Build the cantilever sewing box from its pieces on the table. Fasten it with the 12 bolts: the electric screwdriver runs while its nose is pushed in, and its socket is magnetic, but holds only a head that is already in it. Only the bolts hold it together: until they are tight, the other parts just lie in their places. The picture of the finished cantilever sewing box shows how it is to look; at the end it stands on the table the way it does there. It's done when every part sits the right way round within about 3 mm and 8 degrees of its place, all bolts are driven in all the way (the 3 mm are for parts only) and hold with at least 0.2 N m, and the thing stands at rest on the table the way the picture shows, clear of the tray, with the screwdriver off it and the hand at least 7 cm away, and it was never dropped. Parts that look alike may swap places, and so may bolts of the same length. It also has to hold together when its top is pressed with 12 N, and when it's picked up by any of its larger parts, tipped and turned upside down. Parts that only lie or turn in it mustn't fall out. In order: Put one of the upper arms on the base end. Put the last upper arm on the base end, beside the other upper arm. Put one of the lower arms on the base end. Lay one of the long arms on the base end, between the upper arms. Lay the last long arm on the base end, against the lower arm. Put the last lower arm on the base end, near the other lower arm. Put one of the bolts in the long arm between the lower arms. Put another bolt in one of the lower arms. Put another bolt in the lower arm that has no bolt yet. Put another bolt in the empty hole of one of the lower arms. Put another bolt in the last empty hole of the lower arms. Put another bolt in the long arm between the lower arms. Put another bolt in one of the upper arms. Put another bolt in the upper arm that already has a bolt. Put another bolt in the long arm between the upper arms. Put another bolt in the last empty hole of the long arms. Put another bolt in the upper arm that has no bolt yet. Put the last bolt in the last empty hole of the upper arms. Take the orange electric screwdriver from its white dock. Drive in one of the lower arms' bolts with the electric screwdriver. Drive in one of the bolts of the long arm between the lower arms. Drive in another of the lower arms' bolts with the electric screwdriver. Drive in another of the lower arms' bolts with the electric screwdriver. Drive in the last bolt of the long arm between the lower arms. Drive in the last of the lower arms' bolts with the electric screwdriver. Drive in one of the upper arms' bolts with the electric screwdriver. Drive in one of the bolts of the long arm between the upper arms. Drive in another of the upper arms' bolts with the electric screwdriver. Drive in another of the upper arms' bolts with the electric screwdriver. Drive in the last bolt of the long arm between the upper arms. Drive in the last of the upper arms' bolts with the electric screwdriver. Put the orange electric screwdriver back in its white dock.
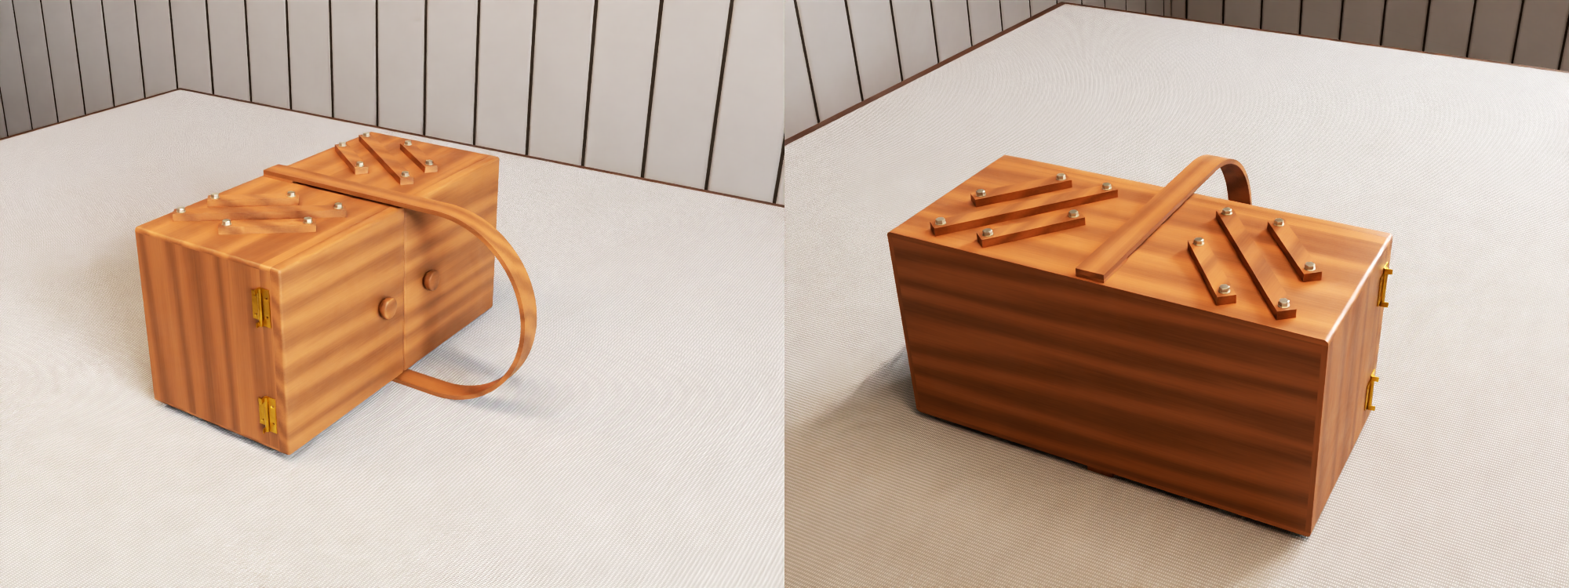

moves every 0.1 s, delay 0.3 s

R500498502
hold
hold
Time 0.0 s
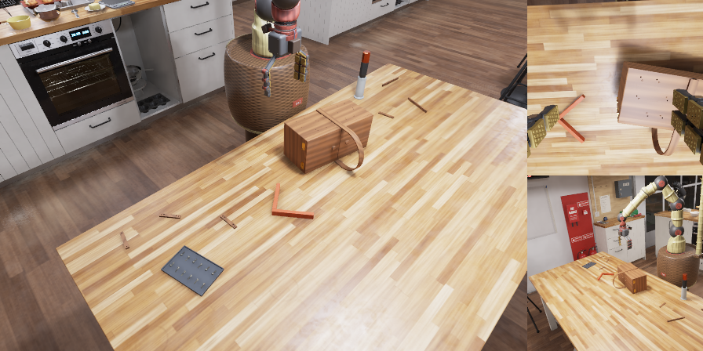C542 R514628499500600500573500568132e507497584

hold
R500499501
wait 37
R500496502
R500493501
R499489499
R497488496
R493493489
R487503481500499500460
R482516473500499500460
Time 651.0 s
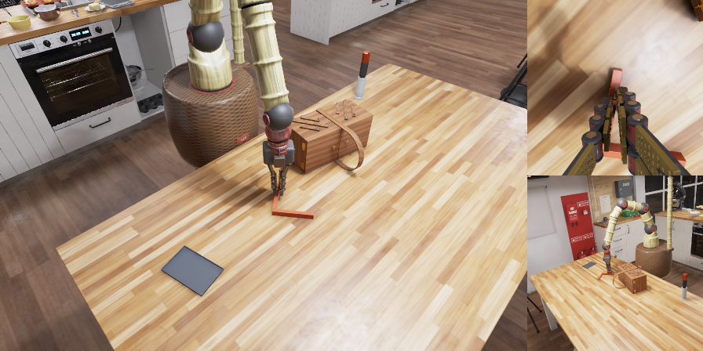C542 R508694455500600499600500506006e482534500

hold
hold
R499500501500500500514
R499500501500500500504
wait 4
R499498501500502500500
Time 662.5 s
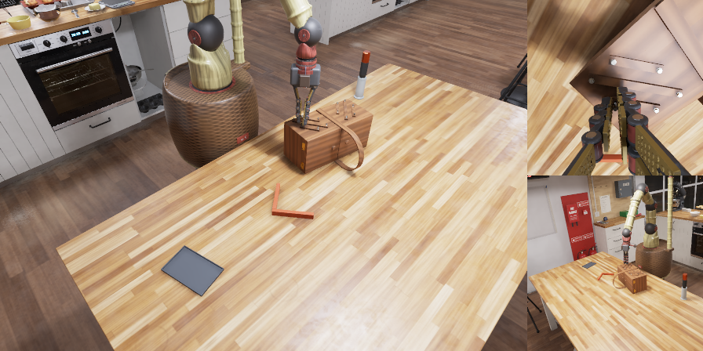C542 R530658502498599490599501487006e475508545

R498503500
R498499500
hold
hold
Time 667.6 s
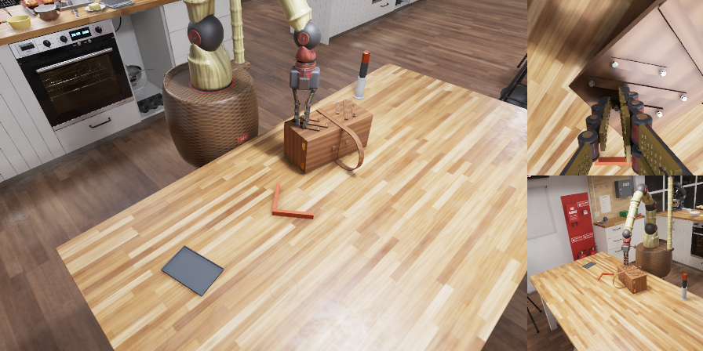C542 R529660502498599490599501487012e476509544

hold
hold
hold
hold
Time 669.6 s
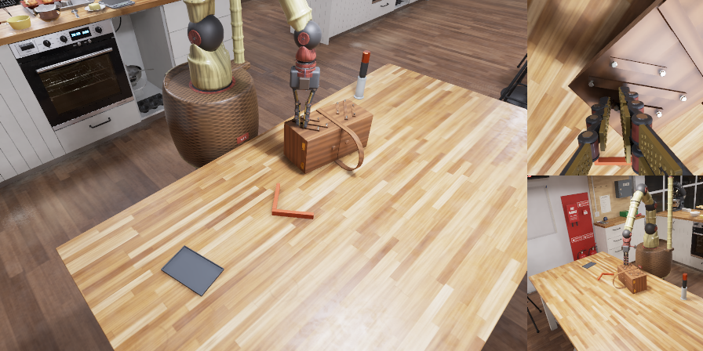C542 R529660502498599490599501487012e476509544

hold
hold
hold
hold
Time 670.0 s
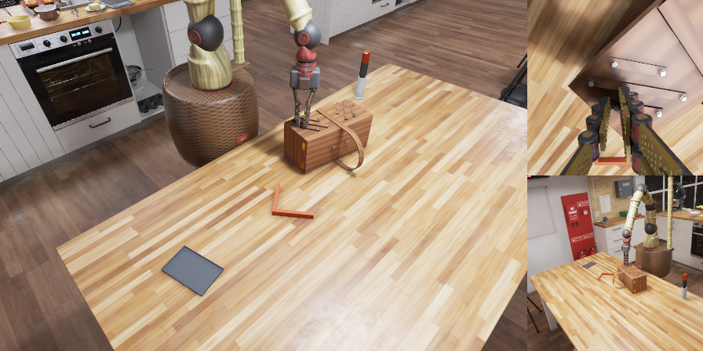C542 R529660502498599490599501487012e476509544

hold
hold
hold
hold
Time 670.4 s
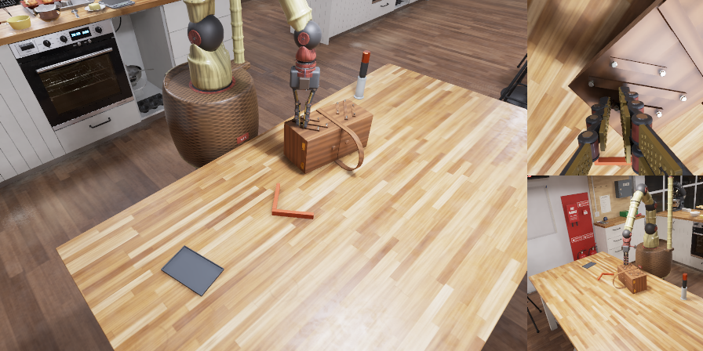C542 R529660502498599490599501487012e476509544

hold
hold
hold
hold
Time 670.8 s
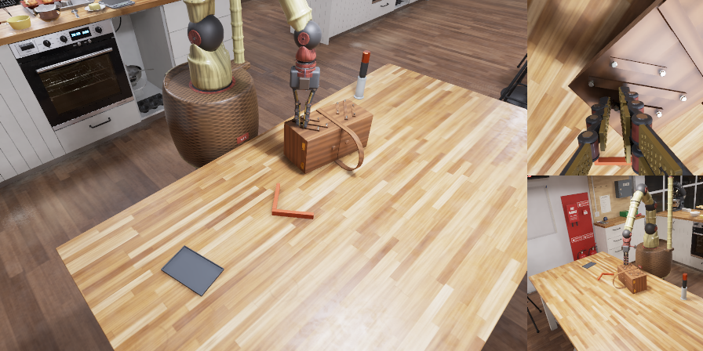C542 R529660502498599490599501487012e476509544

hold
hold
hold
hold
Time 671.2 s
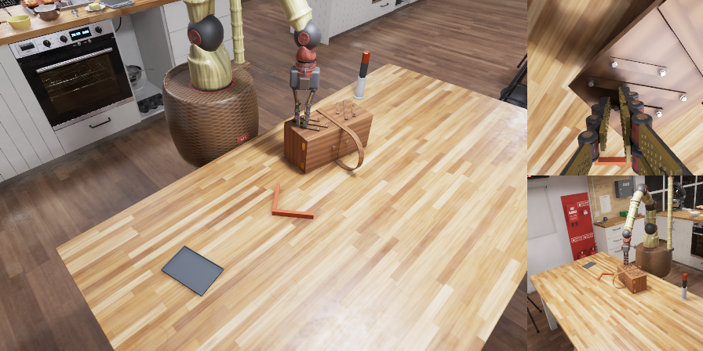C542 R529660502498599490599501487012e476509544

hold
hold
hold
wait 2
R499498500
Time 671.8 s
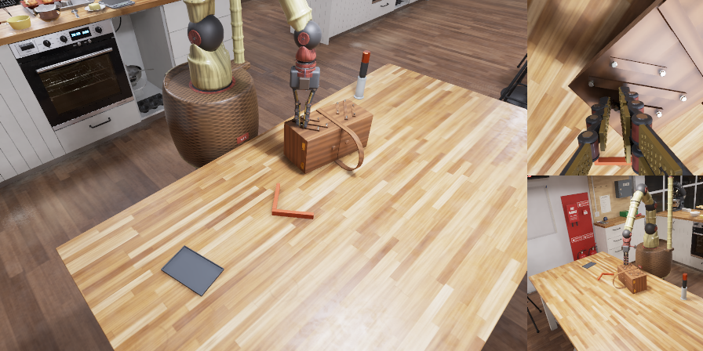C542 R529660502498599490599501487012e476509544

R499495500
R500491501
R501486504
R505483509501499500500
R512483518501498500500
R518486528501496500538
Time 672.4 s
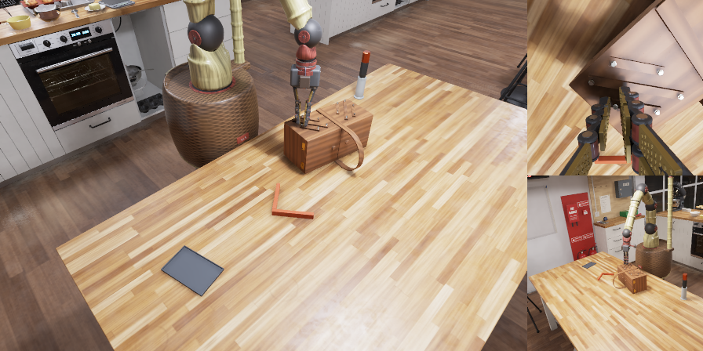C542 R530658503498599490599501487012e475508544

R523489538501495500500
R527491543502494500500
R530492546503494500500
R531492546503494500500
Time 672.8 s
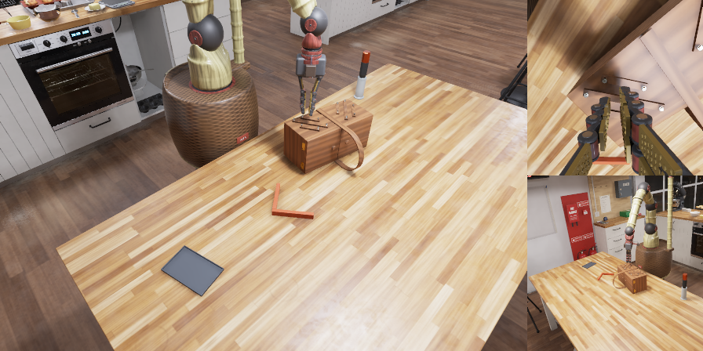C542 R537652513498599490600501492012e474506550

R530491547503494500500
R529491547503494500500
R530491546502494499500
R532491545502493499500
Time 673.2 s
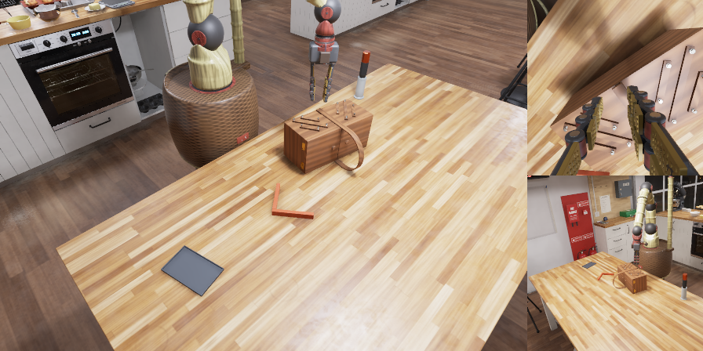C542 R548649529498600492600502499037e477506554

R532490546503493499500
R531491547503494500500
R531492547502494500500
R531493547502494500500
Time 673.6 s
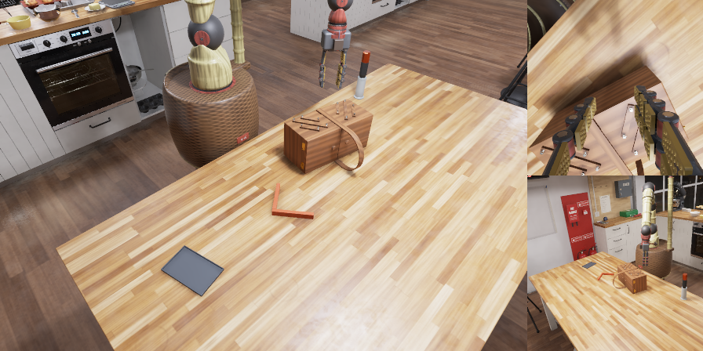C542 R562645550499600494599502510050e484508560

R530494546503494499500
R530493544503494499500
R531491544502493499500
R531490545502493499500
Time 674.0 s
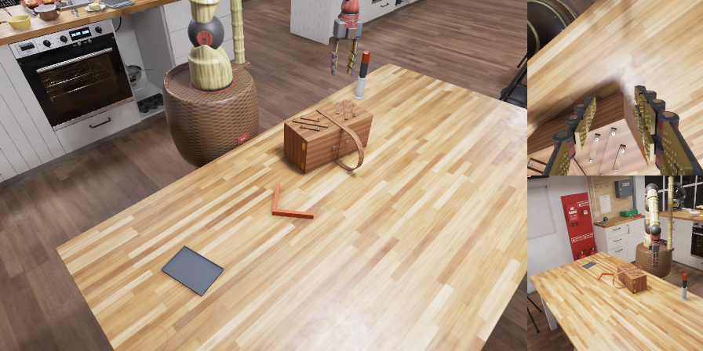C542 R573643567498600495599503517050e491510565

R531491545502494500500
R532491546502494499500
R532491547501494499500
R531490548501493499500
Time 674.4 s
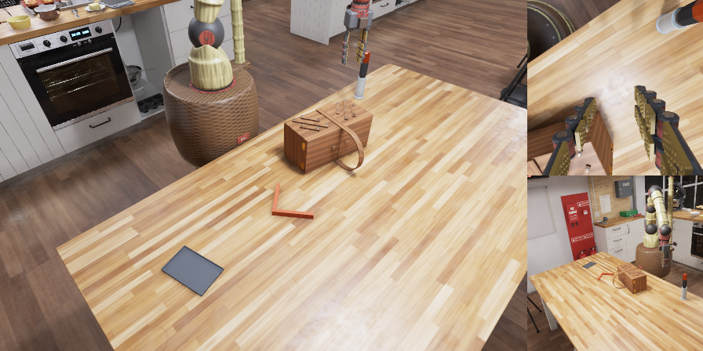C542 R586640585499600497597502526050e499514571

R529490545501494499500
R526492540502494499500
R521495532501495499500
R516497524501496500500
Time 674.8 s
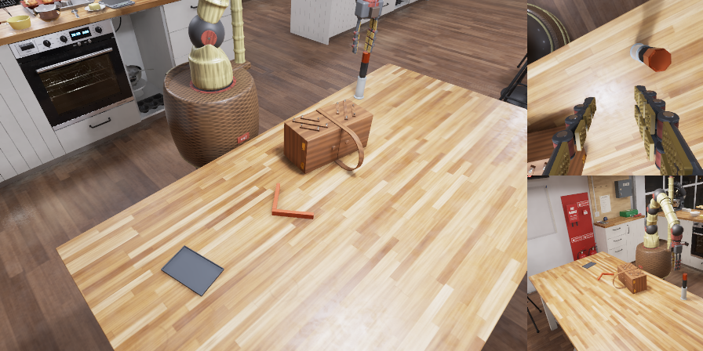C542 R601637606499600498594502535050e511521582

R509500516
R504500509
R499500503
hold
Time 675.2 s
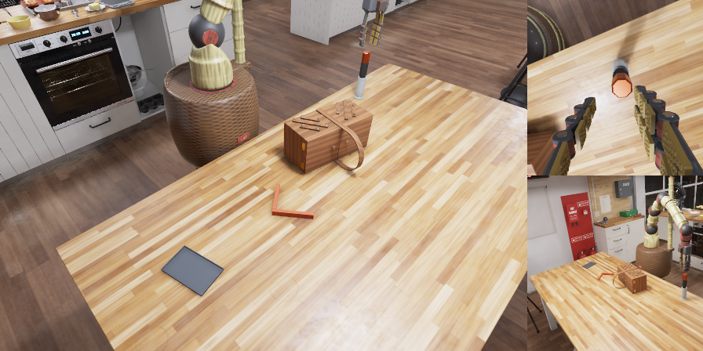C542 R608636616499600498591502541050e516526586

hold
hold
hold
hold
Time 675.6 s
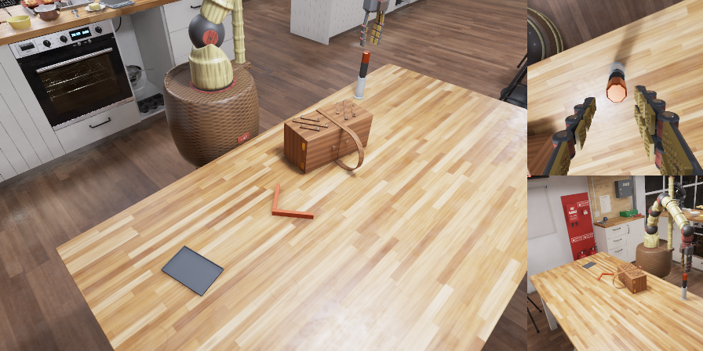C542 R609636618499600499591501540050e517527587

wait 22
R499500501
R499503502
R499509502500501499500
R498516503500502499500
R497522502
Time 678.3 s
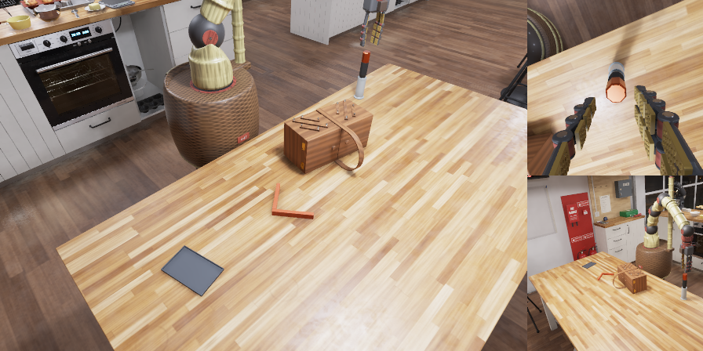C542 R609637618499600499591501540050e517527587

R498525502500501500500
R498527501
R498527500
R497524500
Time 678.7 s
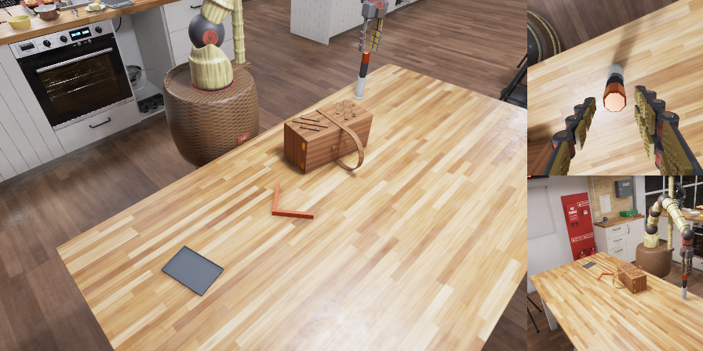C542 R609644619500600499592501539050e519529588

R497519500
R497513500
R498507500
R499502500
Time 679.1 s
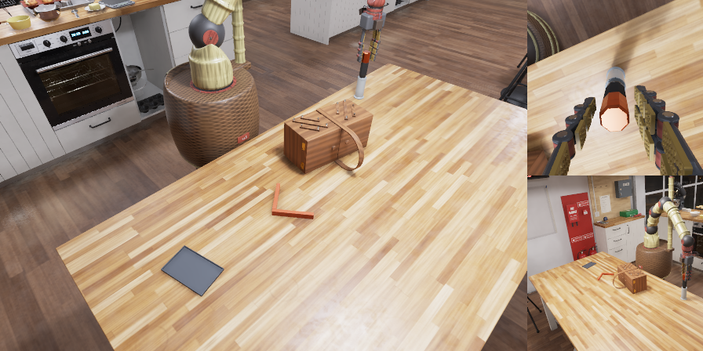C542 R609656619499600499592501538050e522534590

hold
hold
R498498500500500500460
R498498500500500500460
